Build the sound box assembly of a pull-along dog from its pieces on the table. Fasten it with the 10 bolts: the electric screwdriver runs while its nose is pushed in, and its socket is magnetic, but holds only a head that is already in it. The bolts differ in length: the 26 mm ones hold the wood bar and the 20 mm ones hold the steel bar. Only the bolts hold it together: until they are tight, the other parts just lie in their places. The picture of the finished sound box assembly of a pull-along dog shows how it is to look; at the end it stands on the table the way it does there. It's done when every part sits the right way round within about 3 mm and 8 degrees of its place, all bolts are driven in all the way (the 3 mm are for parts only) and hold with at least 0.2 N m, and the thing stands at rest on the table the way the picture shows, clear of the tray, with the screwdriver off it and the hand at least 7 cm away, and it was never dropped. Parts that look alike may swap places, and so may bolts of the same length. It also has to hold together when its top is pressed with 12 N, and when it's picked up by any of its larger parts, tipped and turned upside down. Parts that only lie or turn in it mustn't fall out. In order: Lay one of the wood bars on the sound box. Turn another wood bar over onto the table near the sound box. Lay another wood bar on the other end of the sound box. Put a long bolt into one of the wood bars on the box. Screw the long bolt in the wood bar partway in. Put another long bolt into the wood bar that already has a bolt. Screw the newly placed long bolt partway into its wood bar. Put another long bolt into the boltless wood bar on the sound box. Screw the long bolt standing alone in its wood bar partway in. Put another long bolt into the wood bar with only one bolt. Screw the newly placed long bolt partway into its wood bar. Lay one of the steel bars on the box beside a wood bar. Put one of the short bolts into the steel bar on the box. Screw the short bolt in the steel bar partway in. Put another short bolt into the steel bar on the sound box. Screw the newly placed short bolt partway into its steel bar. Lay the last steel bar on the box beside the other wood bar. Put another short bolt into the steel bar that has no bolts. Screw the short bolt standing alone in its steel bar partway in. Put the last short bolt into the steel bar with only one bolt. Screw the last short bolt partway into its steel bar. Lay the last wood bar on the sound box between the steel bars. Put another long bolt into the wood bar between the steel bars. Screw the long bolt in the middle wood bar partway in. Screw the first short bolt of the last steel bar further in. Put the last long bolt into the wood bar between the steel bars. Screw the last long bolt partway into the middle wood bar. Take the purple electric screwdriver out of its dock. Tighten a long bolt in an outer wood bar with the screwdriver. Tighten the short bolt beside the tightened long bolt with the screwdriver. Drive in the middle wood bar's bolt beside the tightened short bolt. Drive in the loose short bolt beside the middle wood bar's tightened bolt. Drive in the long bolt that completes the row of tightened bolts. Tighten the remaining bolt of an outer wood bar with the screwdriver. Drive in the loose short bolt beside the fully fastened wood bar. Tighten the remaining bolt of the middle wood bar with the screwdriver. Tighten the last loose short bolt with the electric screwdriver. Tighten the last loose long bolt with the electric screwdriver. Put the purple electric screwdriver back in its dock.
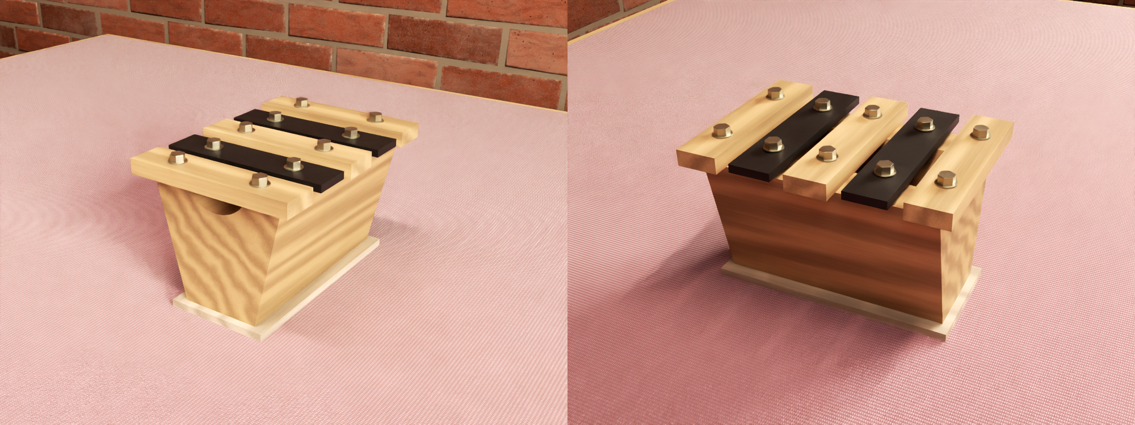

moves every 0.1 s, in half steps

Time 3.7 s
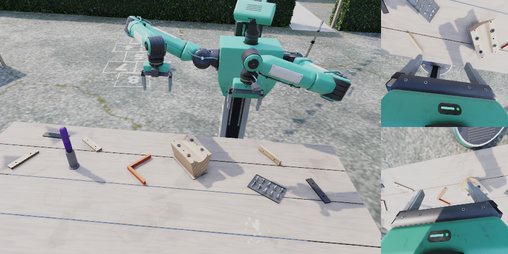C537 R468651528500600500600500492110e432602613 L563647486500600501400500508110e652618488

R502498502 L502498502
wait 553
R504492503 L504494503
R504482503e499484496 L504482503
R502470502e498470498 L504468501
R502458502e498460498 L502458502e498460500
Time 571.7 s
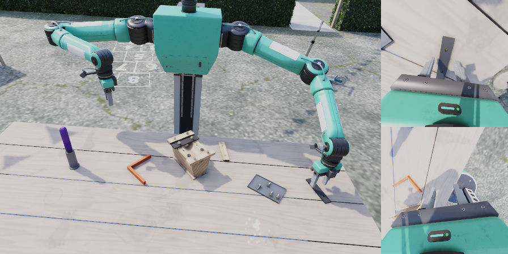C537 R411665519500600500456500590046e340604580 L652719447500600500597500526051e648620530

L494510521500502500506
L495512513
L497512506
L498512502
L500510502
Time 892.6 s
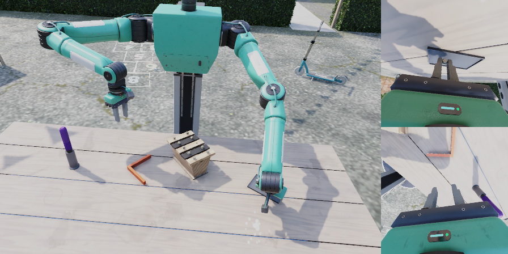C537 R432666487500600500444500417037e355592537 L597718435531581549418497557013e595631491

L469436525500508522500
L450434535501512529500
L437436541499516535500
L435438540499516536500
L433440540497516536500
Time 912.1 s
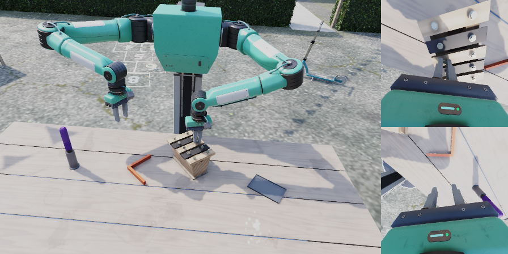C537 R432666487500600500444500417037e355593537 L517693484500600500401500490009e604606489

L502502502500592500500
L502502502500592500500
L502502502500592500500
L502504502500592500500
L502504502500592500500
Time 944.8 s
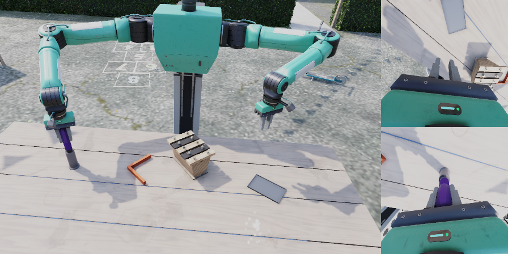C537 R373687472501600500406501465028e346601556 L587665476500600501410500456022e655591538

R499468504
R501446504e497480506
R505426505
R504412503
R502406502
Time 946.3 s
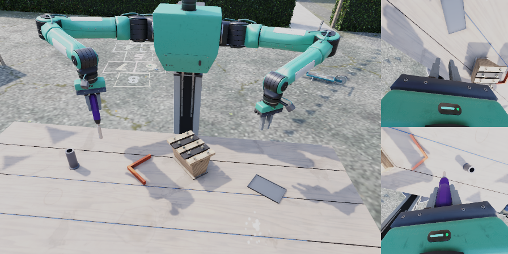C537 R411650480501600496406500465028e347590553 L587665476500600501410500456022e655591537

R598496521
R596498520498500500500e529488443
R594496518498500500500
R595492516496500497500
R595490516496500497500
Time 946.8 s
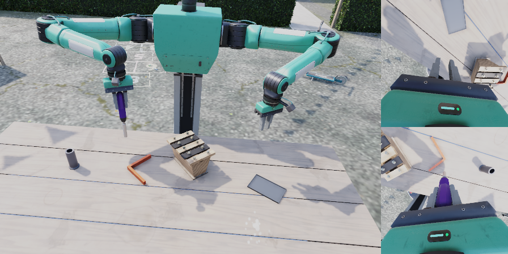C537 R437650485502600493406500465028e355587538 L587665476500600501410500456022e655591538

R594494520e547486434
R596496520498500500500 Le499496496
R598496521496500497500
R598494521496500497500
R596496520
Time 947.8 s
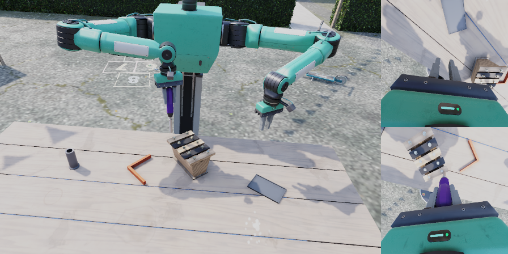C537 R486648495504599490406500465028e390582504 L588665476500600501410500456022e655591538

R528512512498500500500
R513520507
R503520505
R497514504
hold
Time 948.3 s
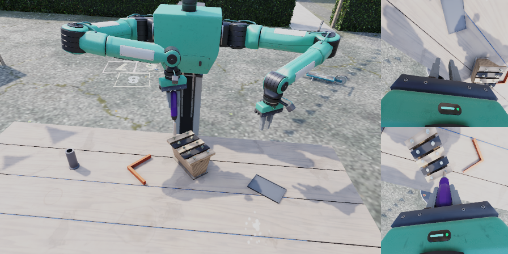C537 R489653496504599489406500465028e395583502 L587665476500600501410500456022e655592538

hold
hold
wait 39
R497500504
R495506503498500500500
R495508503
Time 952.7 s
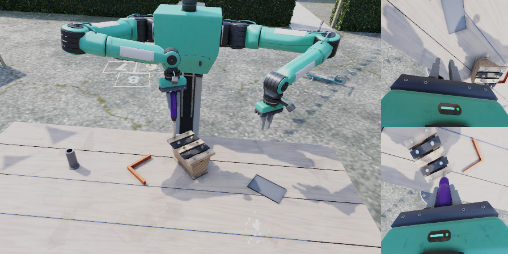C537 R489654496504599488406500465028e395584502 L587665476500600501410500456022e655592538

R498504502
R500502500
hold
R498500502
R498500500
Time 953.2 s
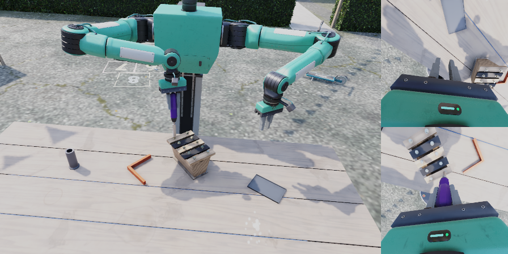C537 R489655496504599488406500465028e395585502 L588665476500600501410500456022e655592538

hold
R500500498
R500500498
R500500498500500500500
R499500496504500501500
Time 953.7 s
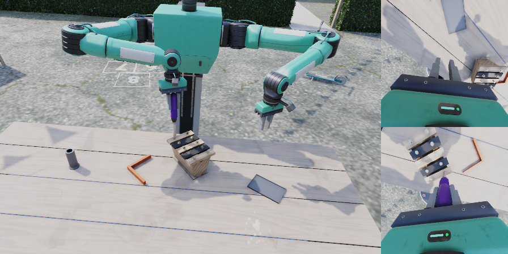C537 R489655495504599490406500465028e395585501 L587665476500600501410500456022e655592538

R502500492506500501500
R502500490507500503500
R504502491507500503500
R502502490507500503500
R502502490508500502500
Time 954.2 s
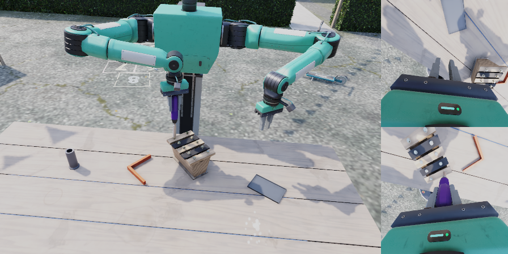C537 R490655492500600498406500465028e398585500 L588665476500600501410500456022e655592538

R500504492506500501500
hold
hold
R498502502
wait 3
R498504502
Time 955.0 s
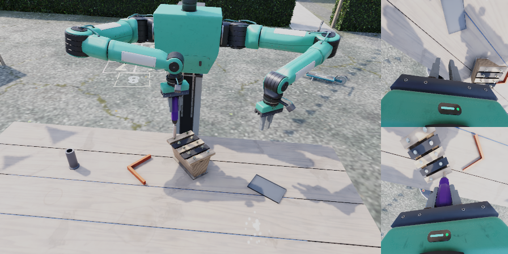C537 R490655491500600500406500465028e399586499 L587665476500600501410500456022e655592538

R498506502
R498508502
hold
hold
R499506504
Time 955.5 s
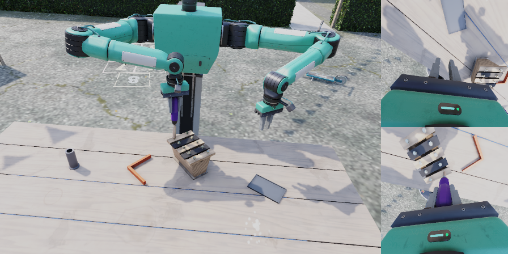C537 R490656491499600499406499466028e399586499 L587665476500600501410500456022e655592538

R499508504
hold
hold
hold
R499508504
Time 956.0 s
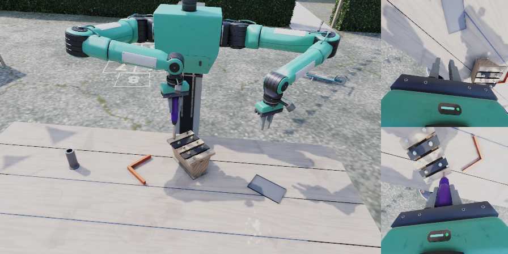C537 R490656491499600499406499466028e399586499 L587665476500600501410500456022e655592538

hold
hold
hold
hold
hold
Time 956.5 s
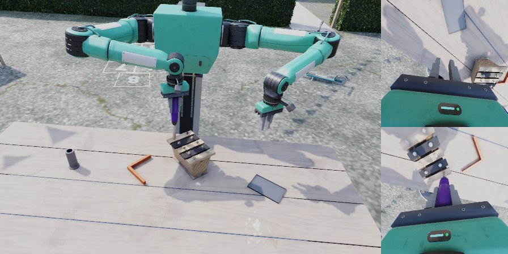C537 R490656490498600498406498466028e399586499 L587665476500600501410500456022e655592538

hold
hold
hold
hold
R497508504
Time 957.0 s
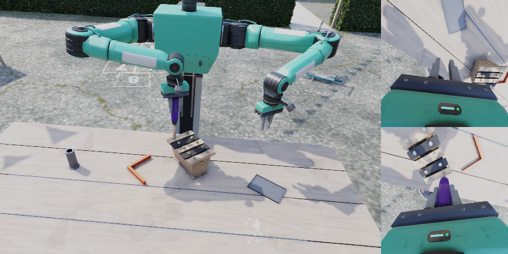C537 R490656491499600499406499466028e399586499 L587665476500600501410500456022e655592538

hold
hold
hold
hold
hold
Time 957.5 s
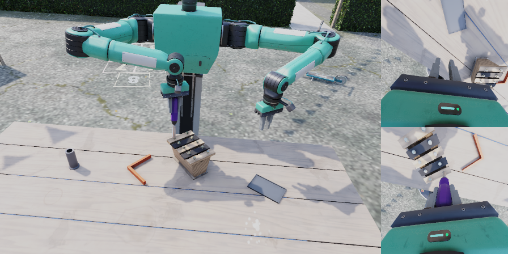C537 R490656491499600500406499465027e399586499 L587665476500600501410500456022e655592538

hold
R498508500498500500500
hold
hold
hold
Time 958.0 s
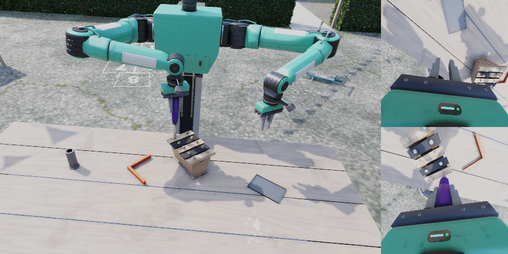C537 R491656491501600500406501465028e399587499 L588665476500600501410500456022e655592538

hold
hold
hold
hold
hold
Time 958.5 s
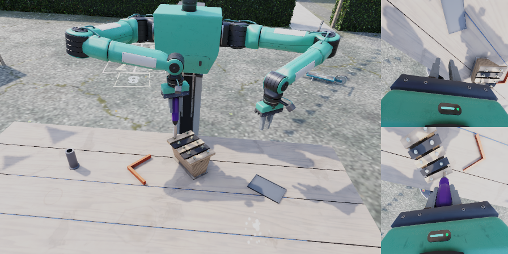C537 R491656491501600500406501465028e399587499 L588665476500600501410500456022e655592538

R494510501
hold
R498508508
hold
hold
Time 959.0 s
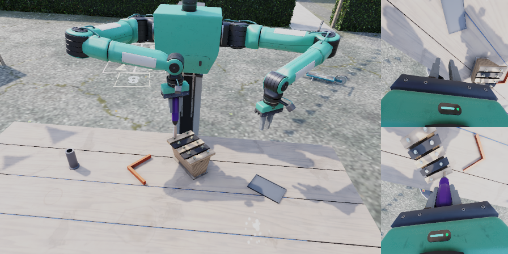C537 R491656491501600499406500465028e399587499 L588665476500600501410500456022e655592538

hold
hold
hold
hold
hold
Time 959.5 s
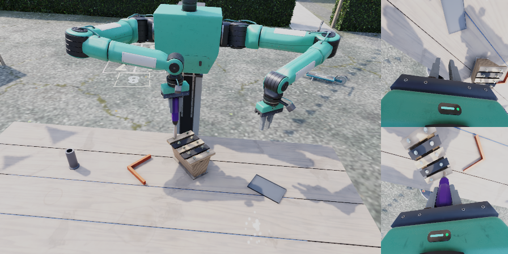C537 R491656491500600499406500465028e399587499 L588665476500600501410500456022e655592538

hold
Re496552497
hold
R498506500
R496498499
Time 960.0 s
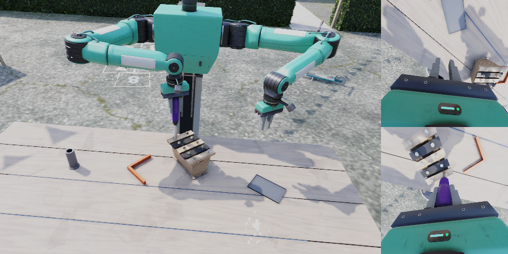C537 R491656490501600498406500465028e398592499 L588665476500600501410500456022e655592538

R494490509
R498488508
R497486506500500498500
R495478507496500497500
R491478515491500496500
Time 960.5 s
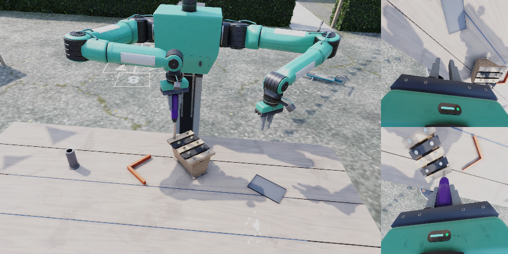C537 R490653492501600498406500465028e397591500 L587665476500600501410500456022e655592538

R487490524485500495500
R487502526485500493500
R490510519491500496500
R496510509496500497500
R499504504498500500500
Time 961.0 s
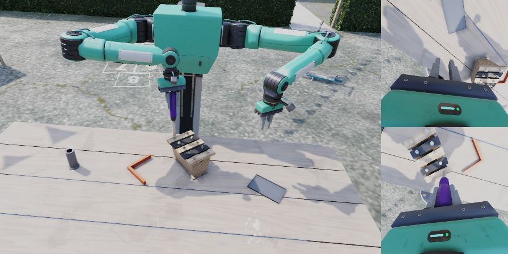C537 R488654496505599489406501465028e393591502 L587665476500600501410500456022e655592538

hold
hold
hold
R497498504
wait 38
R497500504
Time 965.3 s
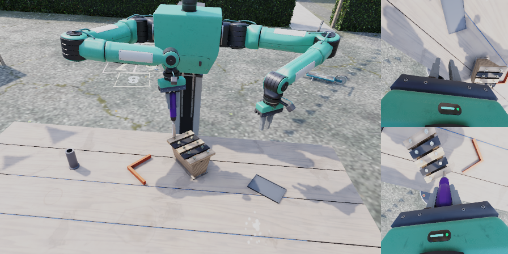C537 R488654496504599488406500465028e393591502 L587665476500600501410500456022e655592538

R497502504
R497504504
R498502502
R498500502
R500500502
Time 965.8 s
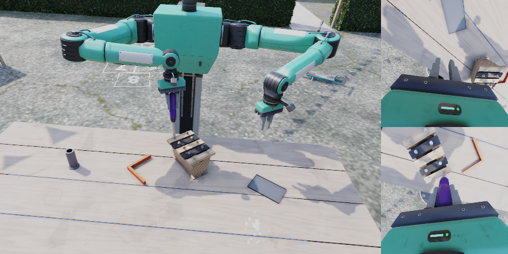C537 R488656496504599488406500465028e393592502 L587665476500600501410500456022e655592538

hold
R500498500
R500498498
hold
R500498500500500500500
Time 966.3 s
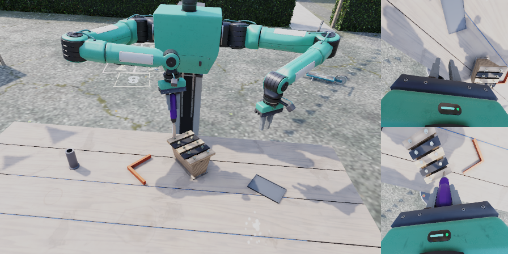C537 R488656495504599489406500465028e393592501 L587665476500600501410500456022e655592538

R500498498502500500500
R501498494506500501500
R502500492508500502500
R502500490507500503500
R504500491507500503500
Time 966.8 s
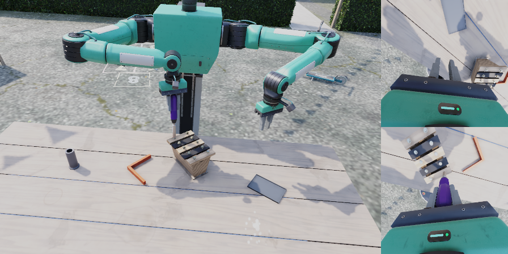C537 R489656493502600494406500465028e395592500 L587665476500600501410500456022e655592538

R503502493507500503500
R501498494508500502500
R499496496504500501500
hold
hold
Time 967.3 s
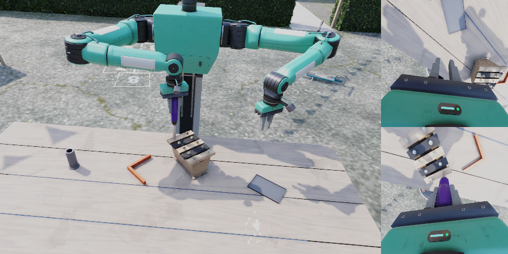C537 R490657491500600500406500465028e397593499 L587665476500600501410500456022e655592538

R499494504
hold
hold
R498498502
R498504502
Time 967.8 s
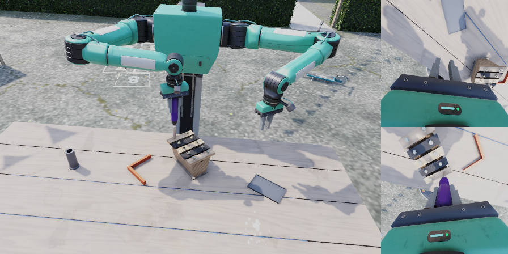C537 R490657491500600500406500465028e397593499 L587665476500600501410500456022e655592538

R498510502
R498512502
hold
hold
R500508502
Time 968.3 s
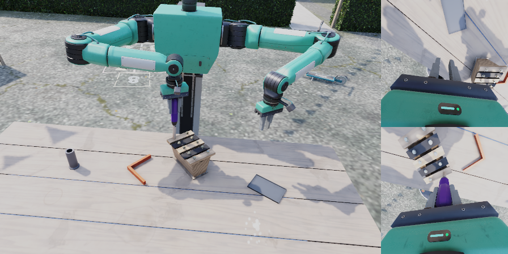C537 R490658491500600500406500465028e398594499 L587665476500600501410500456022e655592538

hold
hold
R498506502
hold
R497508504
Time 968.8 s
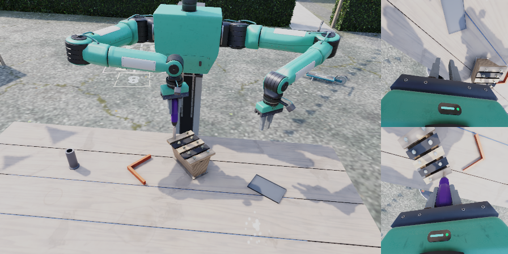C537 R490658491500600500406500465028e398594499 L587665476500600501410500456022e655592538

hold
hold
R498506502
hold
R498508502
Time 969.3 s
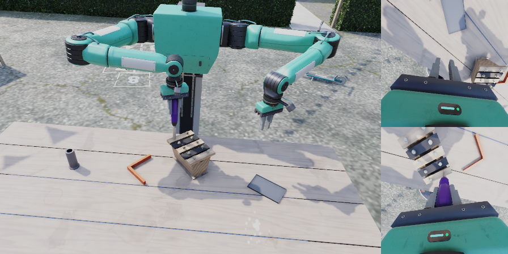C537 R490658491500600500406500465028e398594499 L587665476500600501410500456022e655592538

hold
hold
hold
hold
R498508502
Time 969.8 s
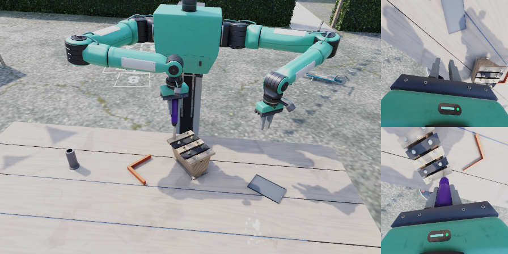C537 R490659491500600500407500465028e398594499 L587665476500600501410500456022e655592538

hold
hold
hold
R498508502
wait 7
Re497596504
R500506502
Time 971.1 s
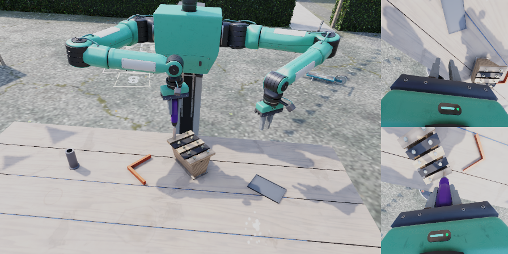C537 R490659491500600499406499465028e397602499 L588665476500600501410500456022e655592538

R498500502
R499488504
R499486504500500500500
R502482502
R502478500498500498500
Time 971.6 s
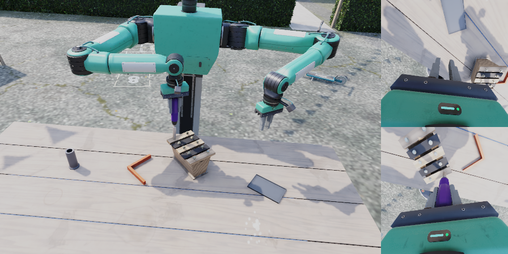C537 R490656491500600500406500465028e398604499 L587665476500600501410500456022e655592538

R503478496494500497500
R510482490487500495500
R517488485483500493500
R514500489487500493500
R507508495493500497500
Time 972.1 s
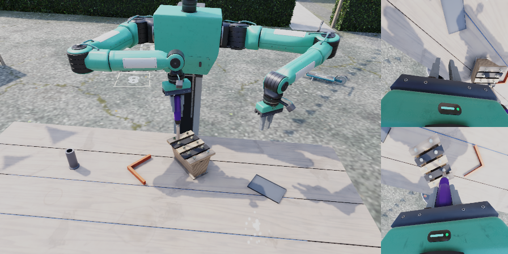C537 R494654488504599490406501465028e398603499 L588665476500600501410500456022e655592538

R500508500
hold
hold
R497496504
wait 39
R498498502
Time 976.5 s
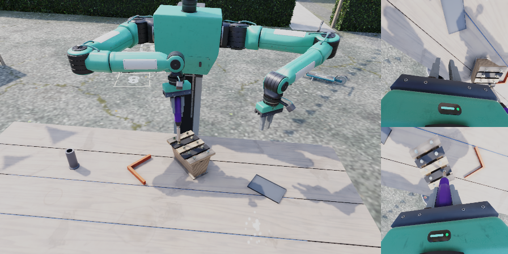C537 R494655488505599489406500465028e398604499 L587665476500600501410500456022e655592538

R498502502
R498504502
R500502502
R500502502
hold
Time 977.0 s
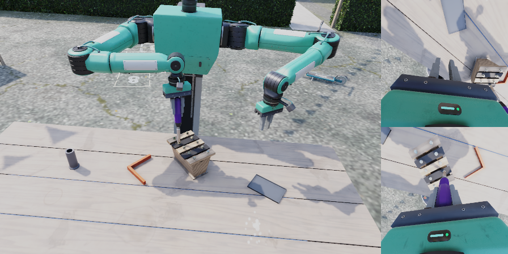C537 R494656487505599488406500465028e398604499 L587665476500600501410500456022e655592538

hold
R498502500
hold
R500502498
R501502496
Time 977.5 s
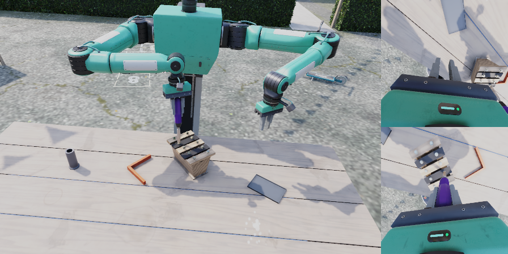C537 R494656487505599489406501465028e399604499 L587665476500600501410500456022e655592538

R501502496504500501500
R501502494506500503500
R502502492507500503500
R502502492509500504500
R502504492509500504500
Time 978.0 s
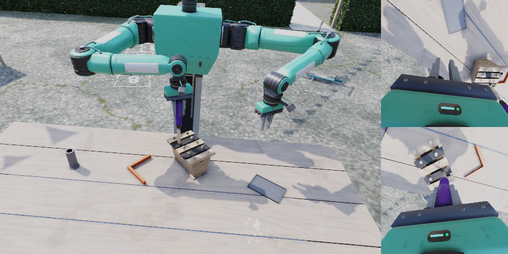C537 R495657484502600495406500465028e401604498 L587665476500600501410500456022e655592538

R503502493509500504500
R501498494508500502500
R500500498
hold
R499500504500500500500
